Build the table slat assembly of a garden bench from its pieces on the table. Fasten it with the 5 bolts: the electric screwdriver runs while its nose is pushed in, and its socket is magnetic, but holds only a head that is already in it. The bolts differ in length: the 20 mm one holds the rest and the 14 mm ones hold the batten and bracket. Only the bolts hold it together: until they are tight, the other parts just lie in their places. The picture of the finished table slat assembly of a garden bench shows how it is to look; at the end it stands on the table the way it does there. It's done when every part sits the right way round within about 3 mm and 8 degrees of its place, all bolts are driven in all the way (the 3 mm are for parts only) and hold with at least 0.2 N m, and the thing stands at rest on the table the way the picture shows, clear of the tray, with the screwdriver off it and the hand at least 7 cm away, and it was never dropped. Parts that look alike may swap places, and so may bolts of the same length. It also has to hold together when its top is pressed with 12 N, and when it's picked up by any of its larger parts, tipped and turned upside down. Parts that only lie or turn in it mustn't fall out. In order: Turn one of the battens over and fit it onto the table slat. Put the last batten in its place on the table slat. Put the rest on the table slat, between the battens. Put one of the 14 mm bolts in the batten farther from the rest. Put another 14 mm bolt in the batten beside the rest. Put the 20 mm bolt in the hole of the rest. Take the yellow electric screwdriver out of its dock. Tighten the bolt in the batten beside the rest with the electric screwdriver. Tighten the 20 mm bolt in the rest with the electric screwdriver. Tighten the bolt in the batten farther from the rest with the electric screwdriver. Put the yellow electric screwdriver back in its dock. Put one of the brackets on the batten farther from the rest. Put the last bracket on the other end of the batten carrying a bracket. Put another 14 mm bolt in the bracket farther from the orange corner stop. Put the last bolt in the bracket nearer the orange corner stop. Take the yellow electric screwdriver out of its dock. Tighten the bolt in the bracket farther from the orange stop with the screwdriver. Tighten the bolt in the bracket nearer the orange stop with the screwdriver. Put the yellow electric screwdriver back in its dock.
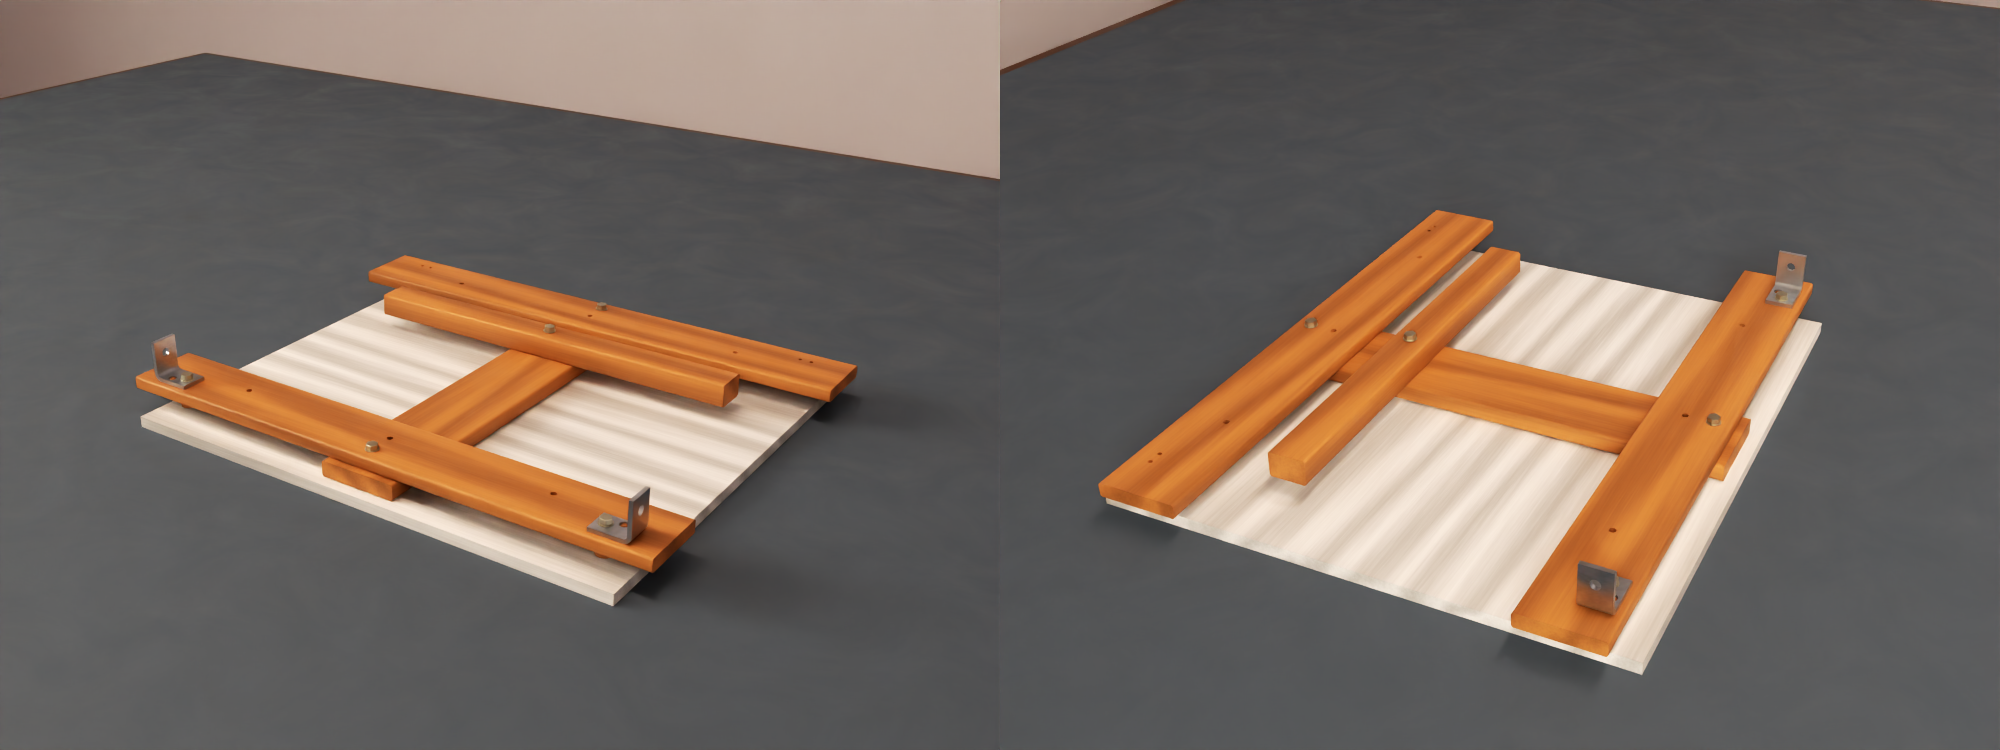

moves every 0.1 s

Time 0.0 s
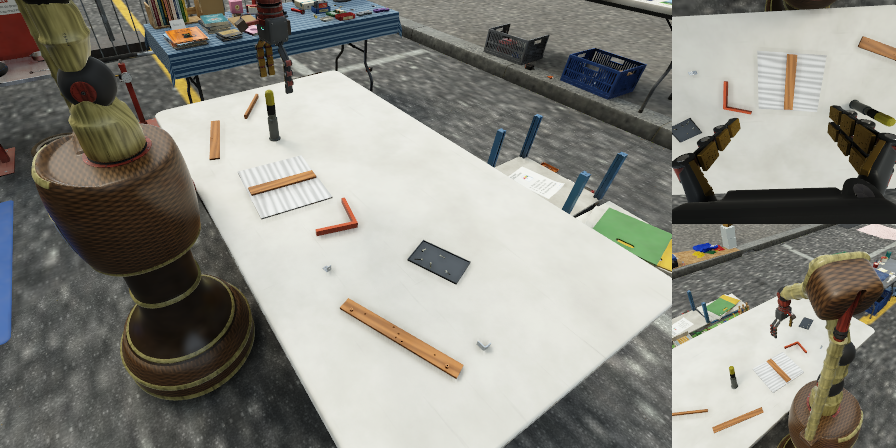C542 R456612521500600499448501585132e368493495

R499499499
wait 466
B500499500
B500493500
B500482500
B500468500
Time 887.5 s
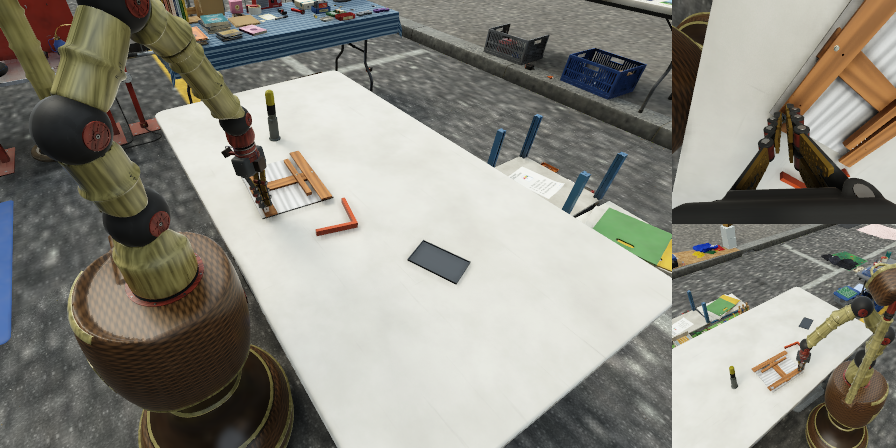C542 R440692486513599497545497589006e405540431

hold
hold
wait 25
R500499499
R500501499
R500502499
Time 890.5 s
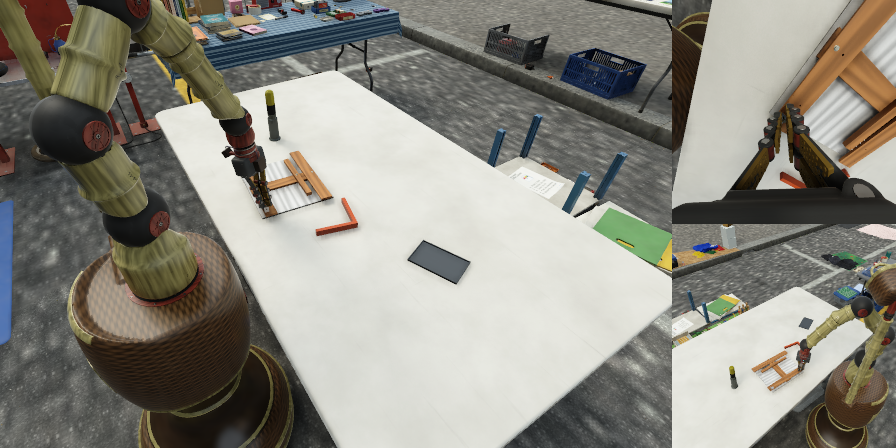C542 R440692486513599497545497589006e406540431

R500502499
hold
R499500499
hold
hold
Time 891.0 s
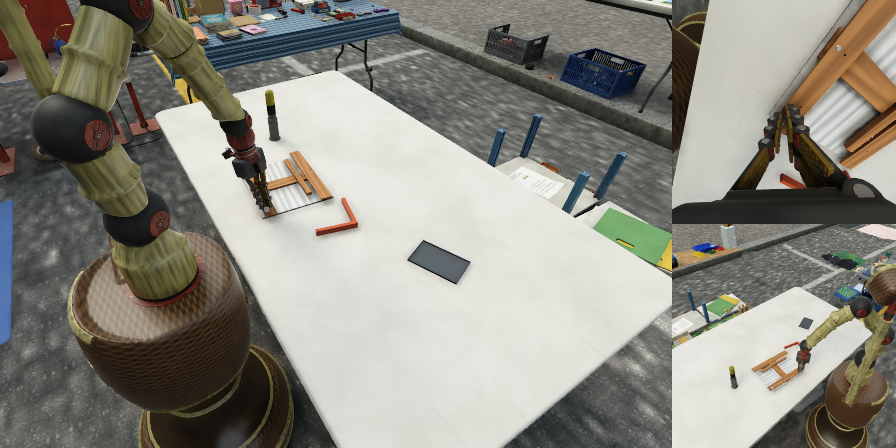C542 R440693486513599497545497589006e406540432

hold
hold
hold
hold
hold
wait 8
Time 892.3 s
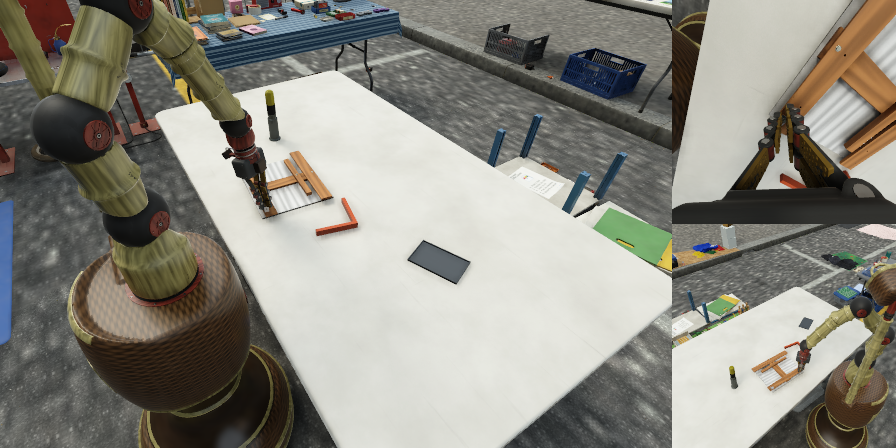C542 R440693486513599497545497589006e406540432

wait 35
R500499499500500500514
R500499499500500500505
hold
hold
hold
hold
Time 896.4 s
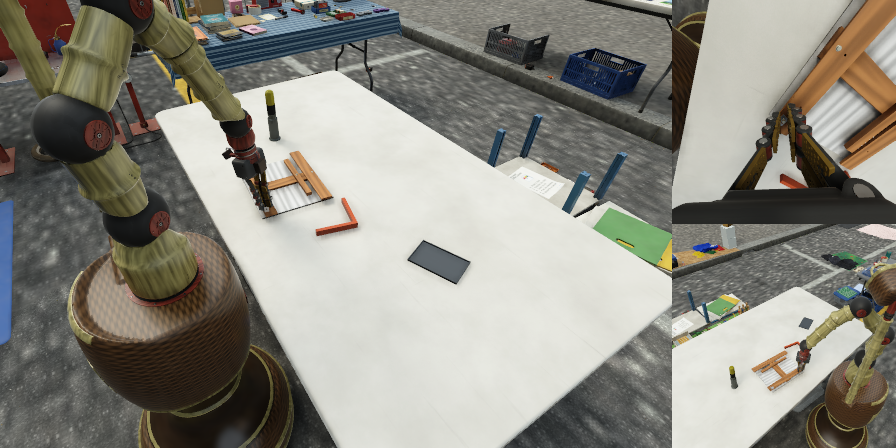C542 R440693486513599497545497589011e406541432

hold
R499497498
R499495499
R499490499
R499485499
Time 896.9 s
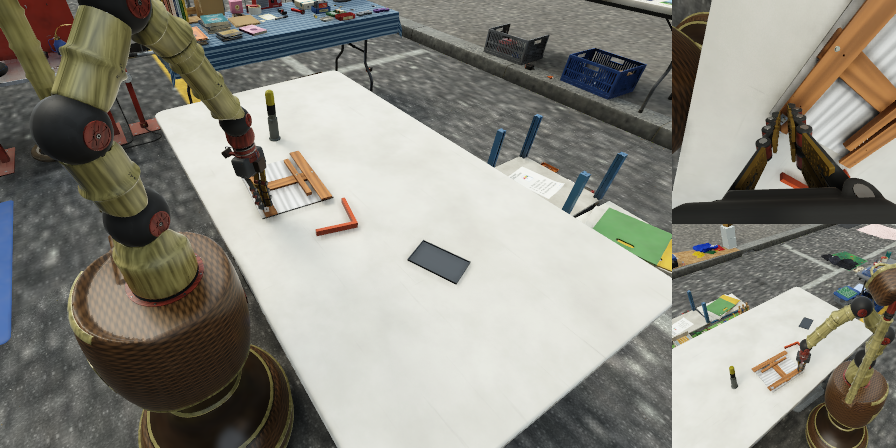C542 R440692486513599497545497589011e405540431

R499483498
R500485498
R500490499
hold
hold
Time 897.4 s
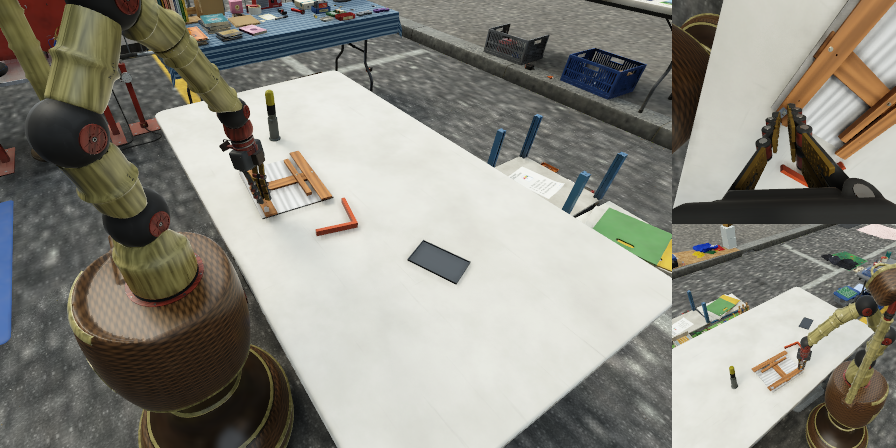C542 R439686486513599497545497589011e404538427

hold
R500498499
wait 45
B500501500
B501510500
B501524500
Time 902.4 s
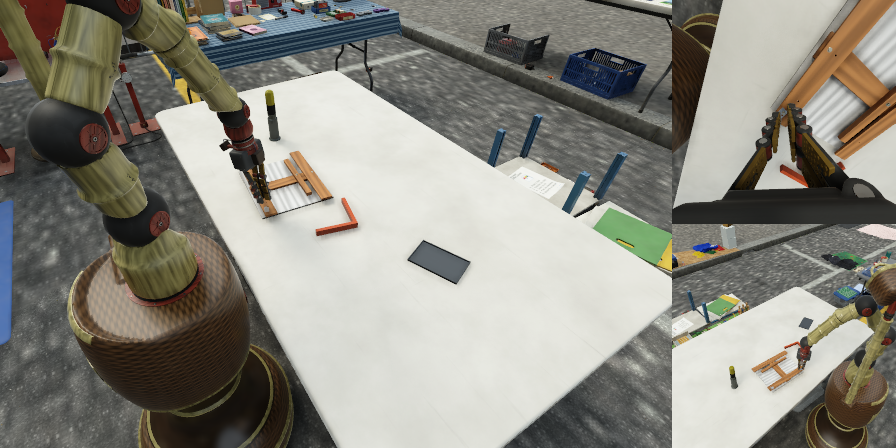C542 R439686487513599497545497589011e403538428

B502534500
B502534500
B502526500
hold
hold
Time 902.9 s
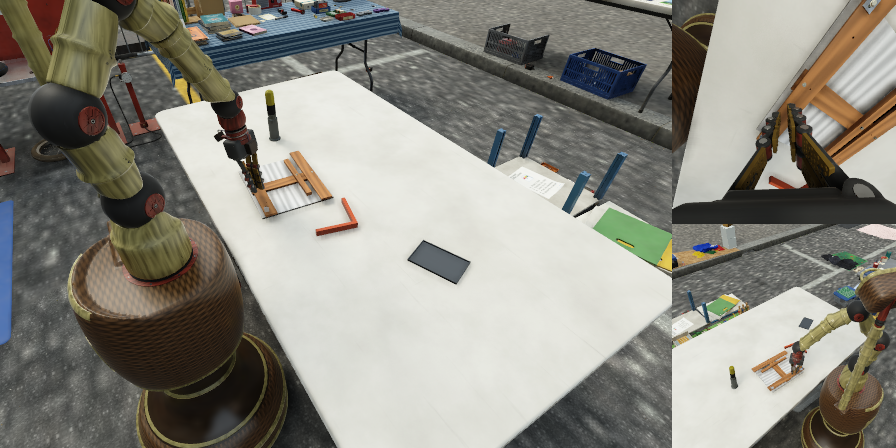C542 R432686500513599496545497589011e397537440

hold
hold
hold
hold
hold
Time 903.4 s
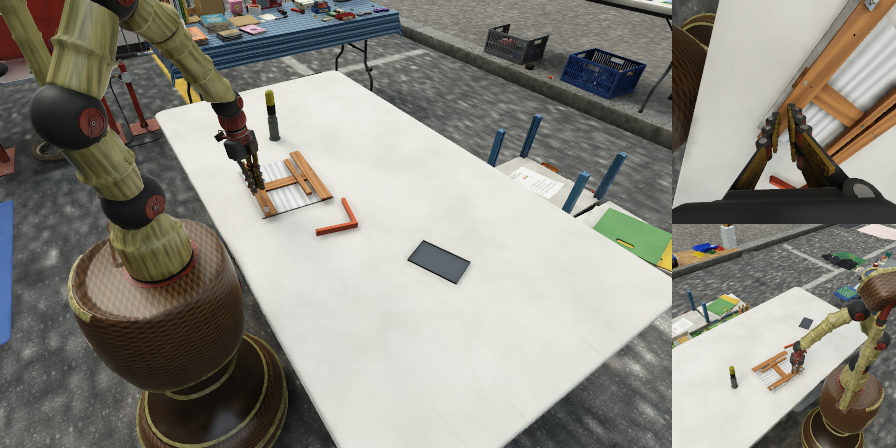C542 R433686500513599496545497589011e397538440

hold
hold
hold
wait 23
R500498499500500500540
R500495503500500500540
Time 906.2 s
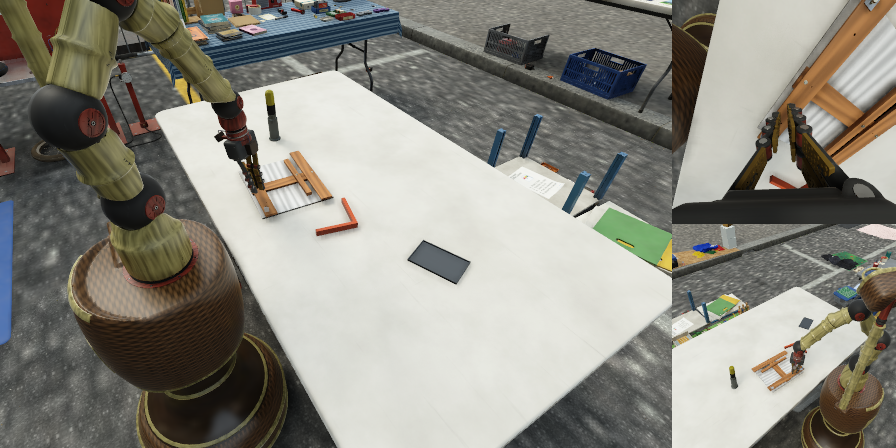C542 R433686499513599497545497589011e397538440

R500491509500501500540
R500484521501502501540
R501478530501503501540
R502473537500503502538
R501471540500503502500
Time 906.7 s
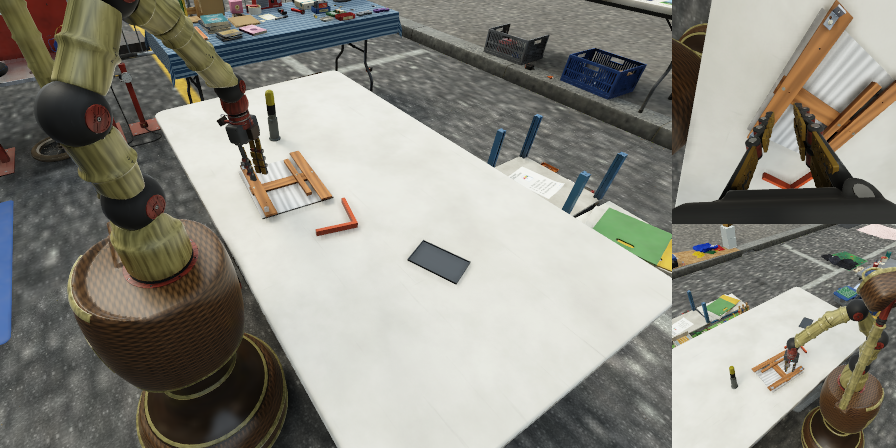C542 R433678512512599496548498588036e397537444

R501470541501503502500
R501470541501503501500
R501469541501503502500
R501469541501503502500
R501469540501504502500
